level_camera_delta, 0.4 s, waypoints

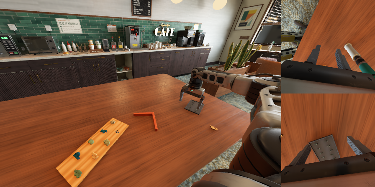R 327 390 535, 0 100 -1, -67 0 74, 110. L -459 266 -13, 0 100 1, -72 0 70, 46. Base. Head -35 31. Camera 447, 0 51 86, 100 0 0

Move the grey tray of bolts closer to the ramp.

R560508530501486500501 L501500500 B500500500 E501500
